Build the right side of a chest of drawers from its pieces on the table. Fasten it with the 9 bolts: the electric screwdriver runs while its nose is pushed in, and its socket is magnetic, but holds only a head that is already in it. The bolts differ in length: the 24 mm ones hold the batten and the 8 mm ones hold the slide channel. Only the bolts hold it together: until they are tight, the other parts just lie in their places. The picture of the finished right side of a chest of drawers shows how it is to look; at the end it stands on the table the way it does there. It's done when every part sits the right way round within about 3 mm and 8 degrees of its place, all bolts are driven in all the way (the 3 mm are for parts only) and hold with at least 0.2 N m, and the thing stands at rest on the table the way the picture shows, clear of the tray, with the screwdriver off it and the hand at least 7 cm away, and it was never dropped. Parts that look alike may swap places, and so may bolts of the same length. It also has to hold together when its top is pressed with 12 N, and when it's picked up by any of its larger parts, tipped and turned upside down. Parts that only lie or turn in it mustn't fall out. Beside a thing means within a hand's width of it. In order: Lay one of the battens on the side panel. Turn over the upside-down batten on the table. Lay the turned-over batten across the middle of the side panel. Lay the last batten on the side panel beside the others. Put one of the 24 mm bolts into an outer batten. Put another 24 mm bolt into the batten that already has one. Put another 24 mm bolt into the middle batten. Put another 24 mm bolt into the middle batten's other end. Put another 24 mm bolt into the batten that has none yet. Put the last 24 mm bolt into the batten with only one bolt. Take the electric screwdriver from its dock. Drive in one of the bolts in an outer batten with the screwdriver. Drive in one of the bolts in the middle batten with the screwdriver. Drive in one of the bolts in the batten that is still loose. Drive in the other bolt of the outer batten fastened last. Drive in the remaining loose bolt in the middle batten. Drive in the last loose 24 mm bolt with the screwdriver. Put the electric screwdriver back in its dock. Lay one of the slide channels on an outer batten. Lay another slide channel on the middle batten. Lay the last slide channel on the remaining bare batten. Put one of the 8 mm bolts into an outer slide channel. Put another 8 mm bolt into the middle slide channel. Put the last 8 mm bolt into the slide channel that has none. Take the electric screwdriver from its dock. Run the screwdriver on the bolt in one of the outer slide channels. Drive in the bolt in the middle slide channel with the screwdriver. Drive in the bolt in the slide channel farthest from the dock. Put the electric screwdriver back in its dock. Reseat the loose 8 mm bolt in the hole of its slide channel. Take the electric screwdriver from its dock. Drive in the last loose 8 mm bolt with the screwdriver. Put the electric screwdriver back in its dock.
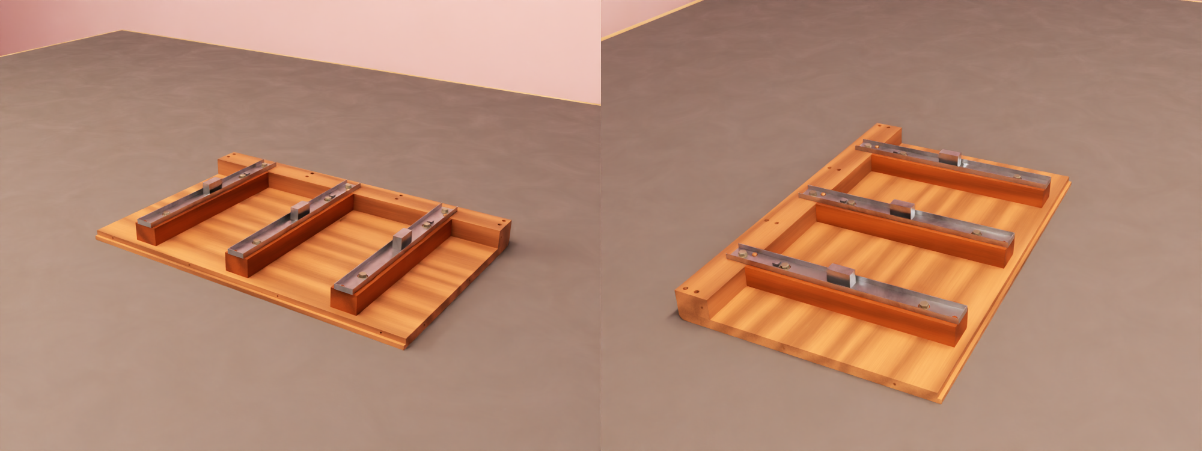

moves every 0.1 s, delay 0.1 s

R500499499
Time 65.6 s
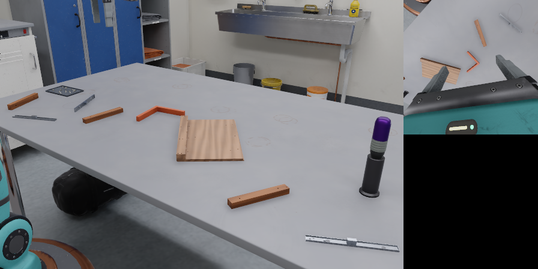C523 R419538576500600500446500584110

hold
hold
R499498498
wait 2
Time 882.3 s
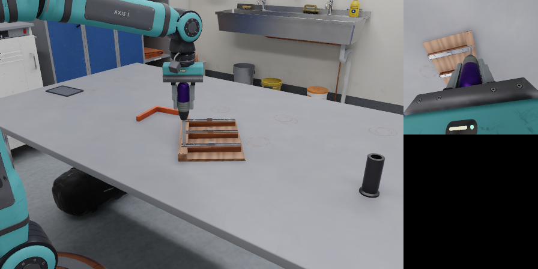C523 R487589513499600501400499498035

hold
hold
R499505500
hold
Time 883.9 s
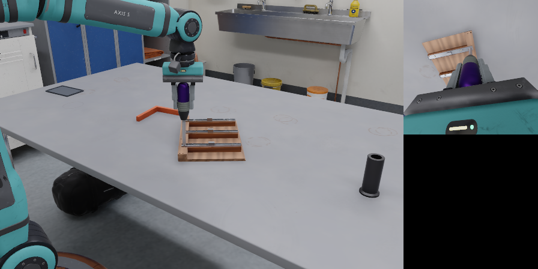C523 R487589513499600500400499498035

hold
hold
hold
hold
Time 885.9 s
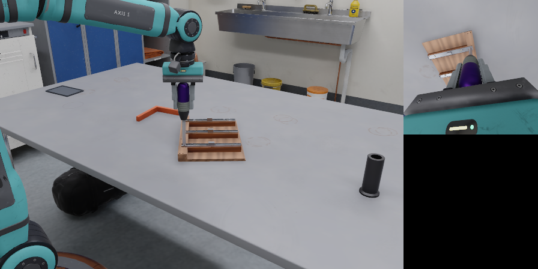C523 R487589513499600500400499498035

hold
hold
hold
hold
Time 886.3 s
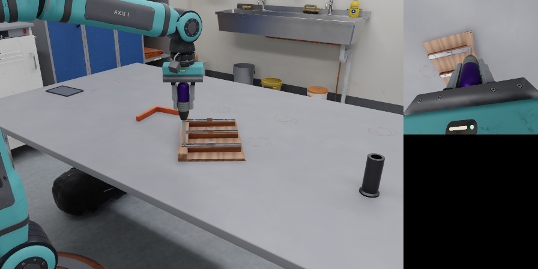C523 R487589513499600500400499498035

hold
hold
hold
hold
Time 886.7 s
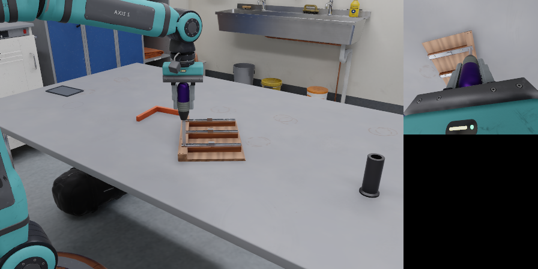C523 R487589513499600500400499498035

hold
hold
hold
hold
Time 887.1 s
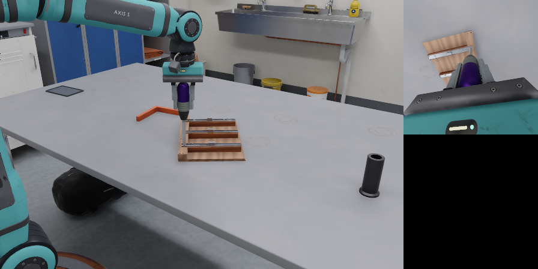C523 R487589513499600500400499498035

hold
hold
hold
hold
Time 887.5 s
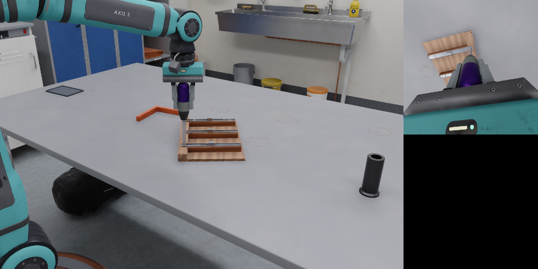C523 R487589513499600500400499498035

hold
hold
hold
hold
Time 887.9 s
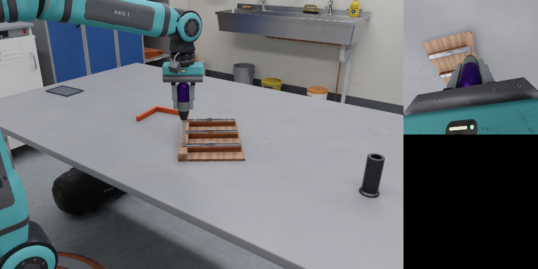C523 R487589513499600500400499498035

hold
hold
hold
hold
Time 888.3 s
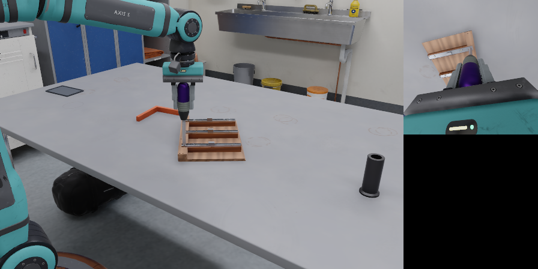C523 R487589513499600500400499498035

hold
hold
hold
hold
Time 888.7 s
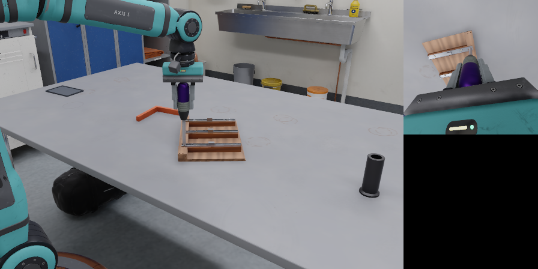C523 R487589513499600500400499498035

hold
hold
hold
hold
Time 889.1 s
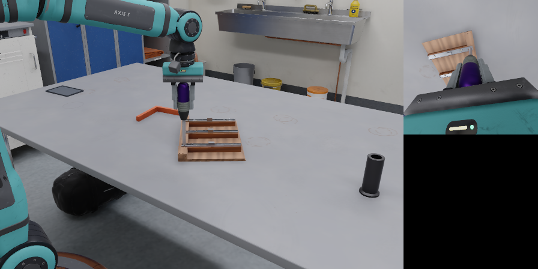C523 R487589513499600500400499498035

hold
hold
hold
hold
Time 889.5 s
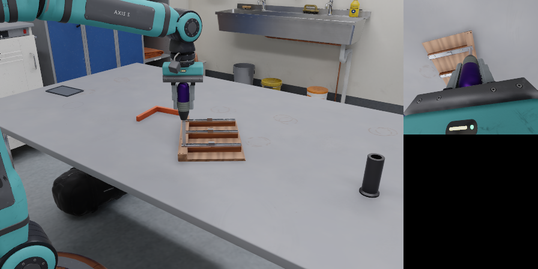C523 R487589513499600500400499498035

hold
hold
hold
hold
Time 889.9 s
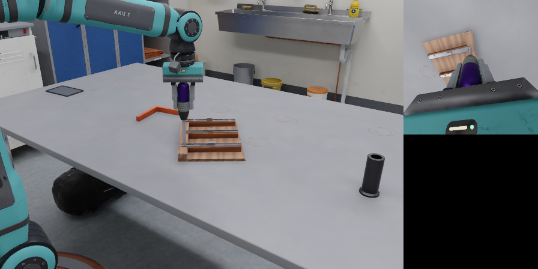C523 R487589513499600500400499498035

hold
hold
hold
hold
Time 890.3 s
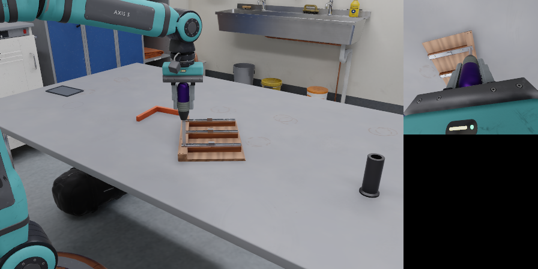C523 R487589513499600500400499498035

hold
hold
hold
hold
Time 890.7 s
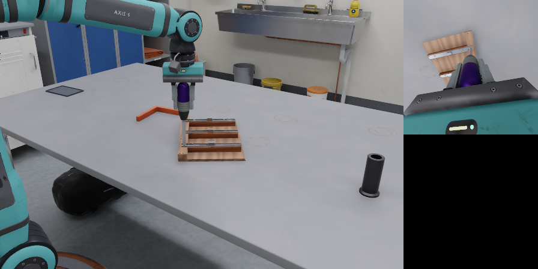C523 R487589513499600500400499498035

hold
hold
hold
R499503499
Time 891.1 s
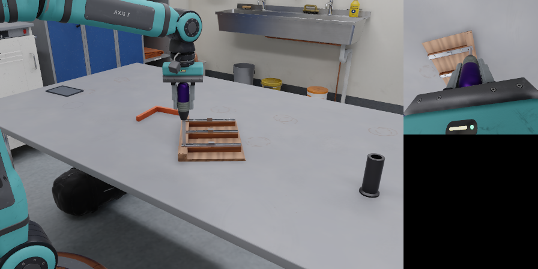C523 R487589513499600500400499498035

R499502499
R500501499
R500499499
R500498499
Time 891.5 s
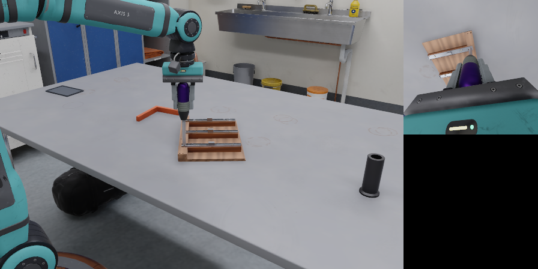C523 R487589513499600500400499498035

R500498499
R500498499
R499498499
R499498499
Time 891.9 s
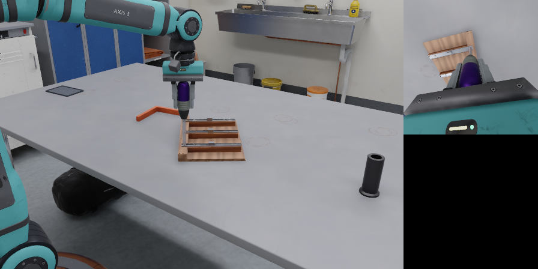C523 R487588513499600500400499498035

R499497499
hold
hold
hold
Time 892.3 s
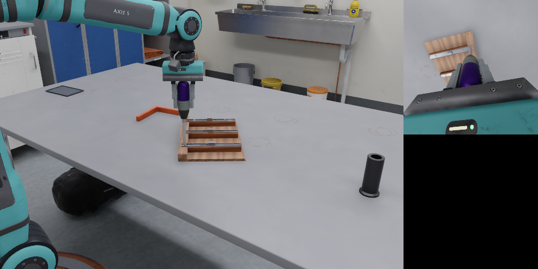C523 R487588512499600500400499498035

R500497499500500499500
hold
hold
hold
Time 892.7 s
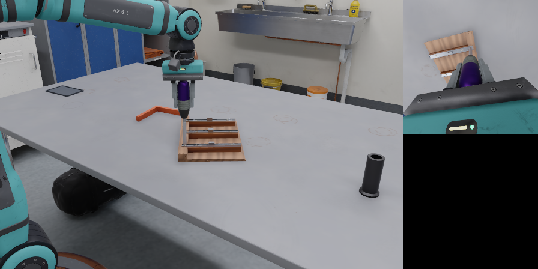C523 R487587512500600500400500498035

R499498500
hold
R499496500
R499493499
R501492499
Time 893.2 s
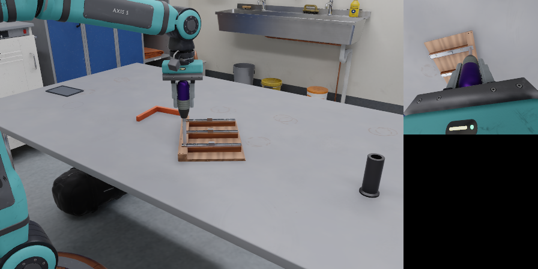C523 R487587513500600500400500498035

R504494499
R507496500499501500500
R508498500
R507498500
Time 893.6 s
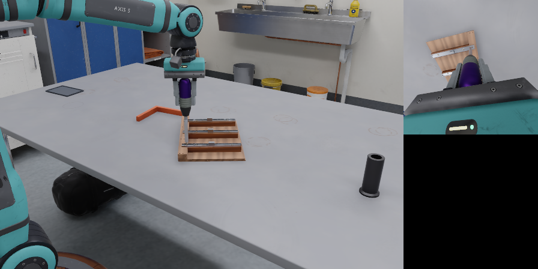C523 R489586512500600500400500499035

hold
hold
hold
hold
hold
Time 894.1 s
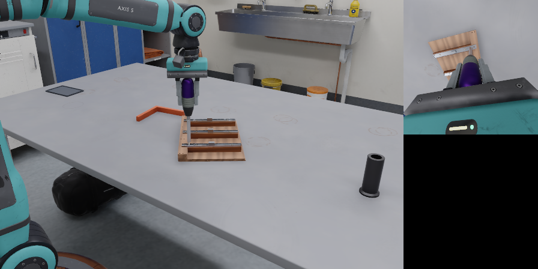C523 R490586513500600499400500499035

hold
hold
hold
hold
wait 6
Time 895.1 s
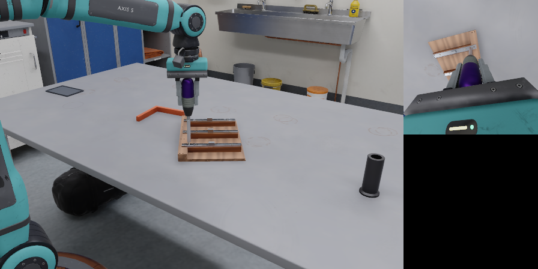C523 R490586513500600499400500499035

hold
hold
hold
hold
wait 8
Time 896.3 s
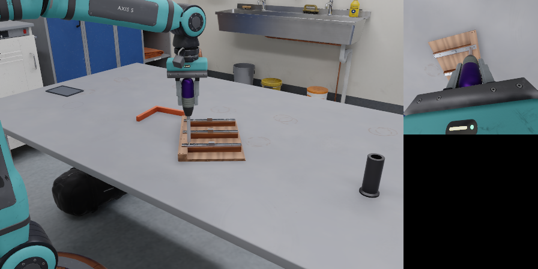C523 R490586513500600499400500499035

hold
hold
hold
hold
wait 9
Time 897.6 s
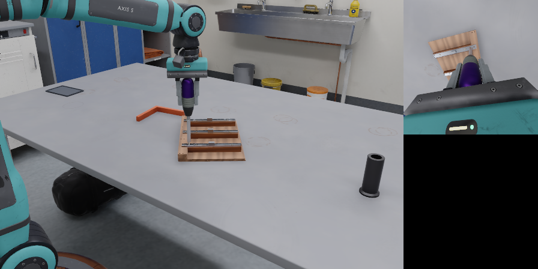C523 R490586513500600499400500499035

hold
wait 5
R498498499
R496497500501500500500
R494497500
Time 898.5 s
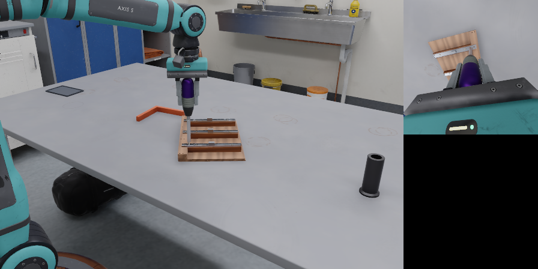C523 R490586513500600499400500499035

R492498500
R492499499
R492500499
R494501499
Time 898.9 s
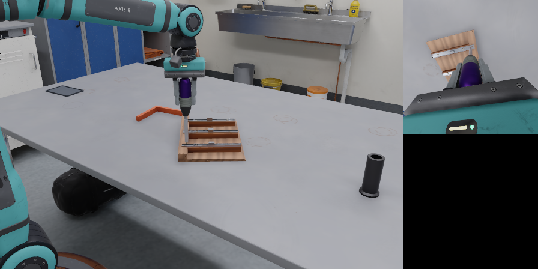C523 R488586513500600500400500499035

R496502499
hold
R499501499
hold
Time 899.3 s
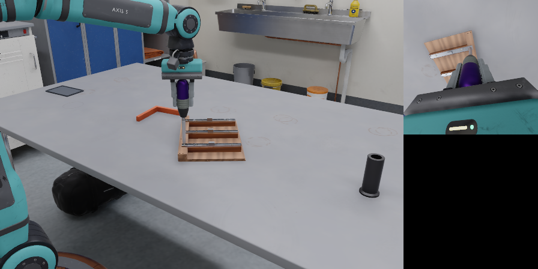C523 R486587513500600500400500499035

R500500499
R500500499
R500501500
R499501500
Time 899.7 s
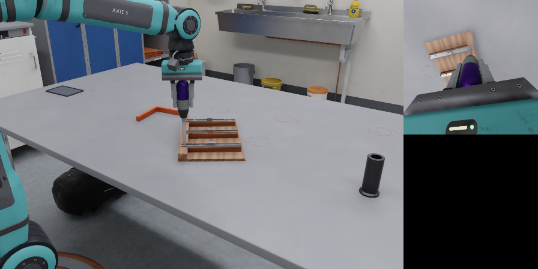C523 R487587513500600500400500499035

R499501500
R499498499
hold
hold
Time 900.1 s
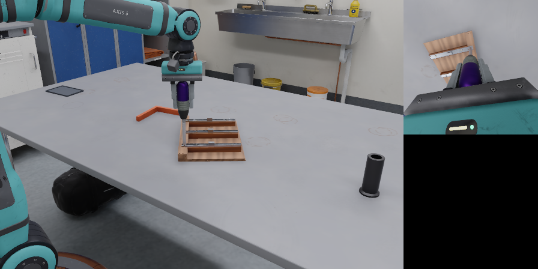C523 R487588513500600500400500499035

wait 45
R499500500
R499503500
R499506500
R500507500
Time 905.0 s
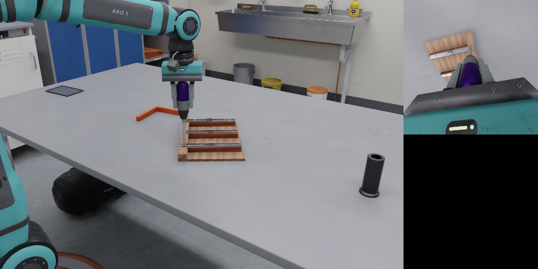C523 R487588513500600500400500499035

hold
R500504499
R499504499
hold
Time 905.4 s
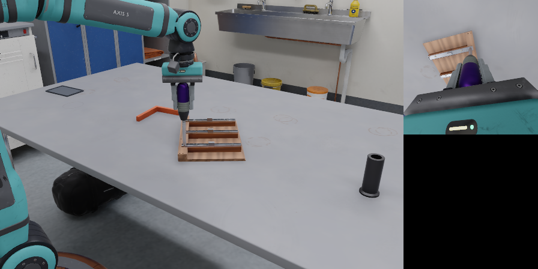C523 R487589513500600500400500499035

R499505500
hold
hold
hold
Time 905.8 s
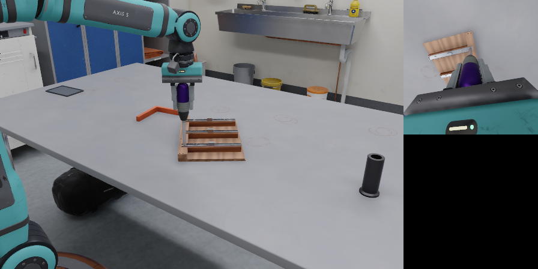C523 R487589513500600500400500499035

hold
hold
hold
hold
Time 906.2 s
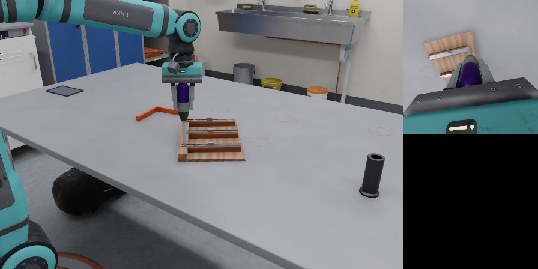C523 R487589513500600500400500499035

R499505499
hold
hold
hold
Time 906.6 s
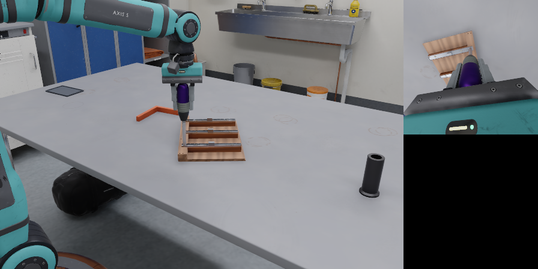C523 R487589513500600500400500499035

hold
hold
hold
hold
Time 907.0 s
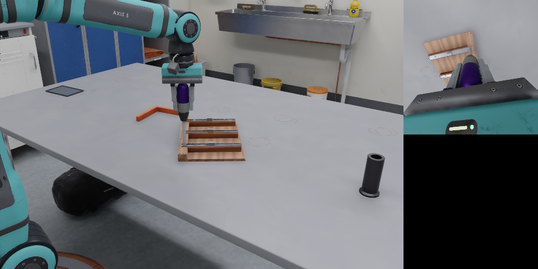C523 R487589513500600500400500499035

R499505500
hold
hold
hold
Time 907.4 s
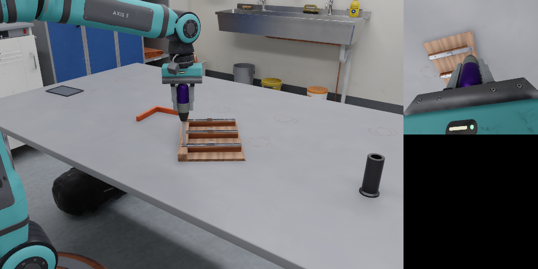C523 R487590513500600500400500499035

hold
hold
hold
hold
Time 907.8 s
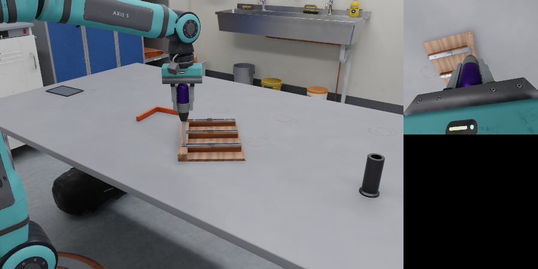C523 R487590513500600500400500499035

hold
R499505499
hold
hold
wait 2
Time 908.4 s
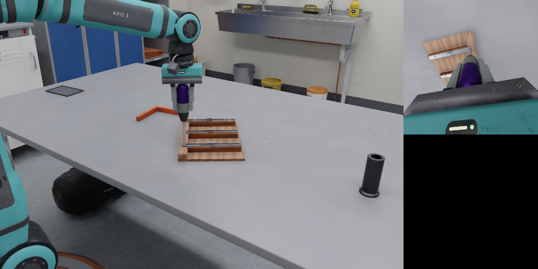C523 R487590513500600500400500499035

hold
hold
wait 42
R500502500
R500498500
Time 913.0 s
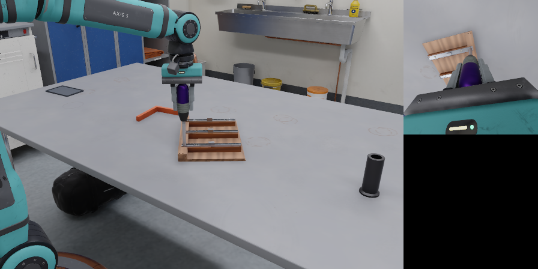C523 R487590513500600500400500499035

R503497500501500503500
R506498500501500506500
R511500500501500509500
R514501500500500511500
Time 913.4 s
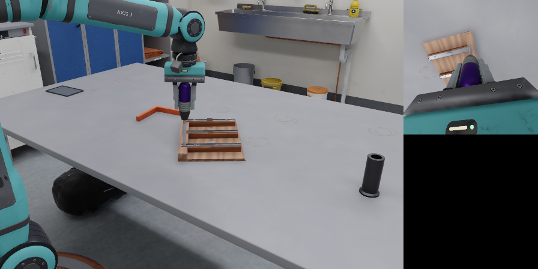C523 R488589513495600500400495499035

R515501499500500512500
R515502499500500513500
R516502499500501512500
R516502499500501512500
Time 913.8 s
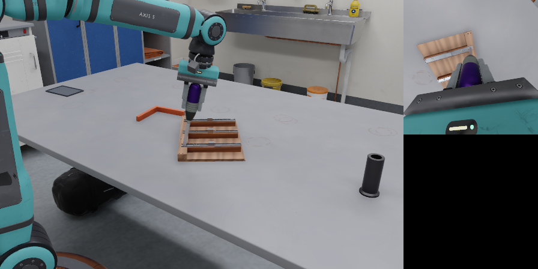C523 R493589513478598500402478499035

R515502499500500512500
R513502500501500511500
R509500500501500508500
R504498500501500505500
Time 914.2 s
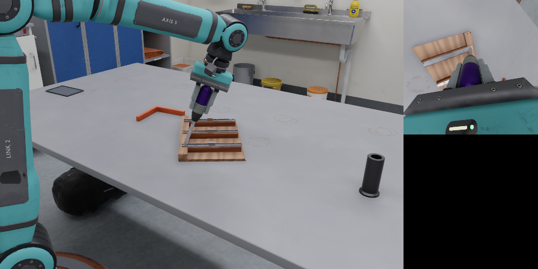C523 R498590512463593500407463499035

R500494500
R499491499
R502485498
R507480495500500499500
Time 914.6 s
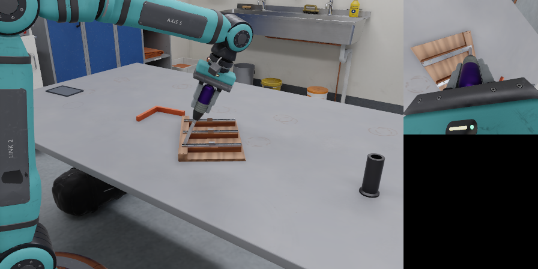C523 R498589512461592500408461499035

R519479489500500498500
R531481481500500497500
R542483476500500496500
R548484473499500495500
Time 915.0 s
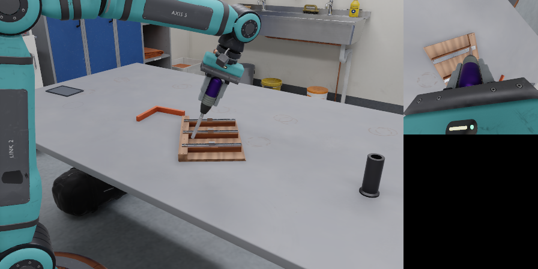C523 R504583509462593501407463499035

R551485473499500494500
R552486473499500494500
R552486473500500494500
R553485472500500494500
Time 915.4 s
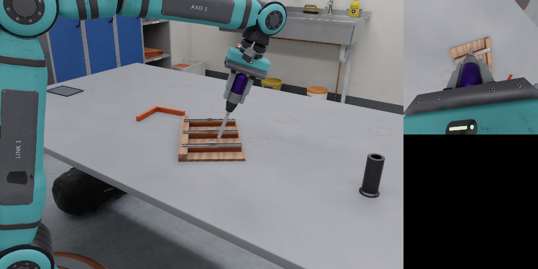C523 R524578499469595500405469499035

R552485472500500494500
R551485473500500494500
R549485474500500493500
R550485474500500493500
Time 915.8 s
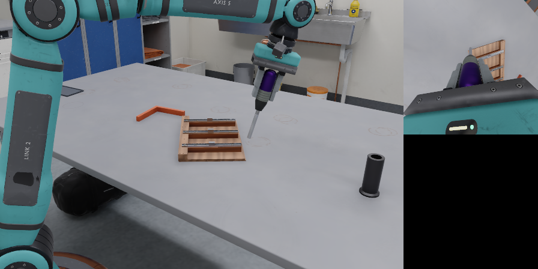C523 R540574490474597501403474500035

R550485473499500494500
R550486473499500494500
R550486472499500494500
R550486473500500494500
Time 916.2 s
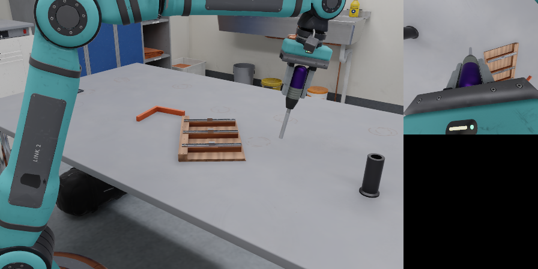C523 R557569481481598500402481500035

R551486472500500494500
R551487472500500494500
R551486472500500494500
R550485472500500494500
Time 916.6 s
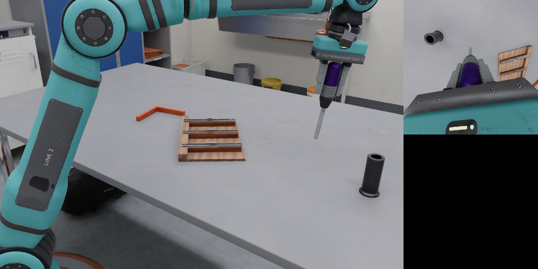C523 R578565470489599501401489500035

R549485473499500494500
R548486473499500493500
R544487476499500494500
R538489480500499495500
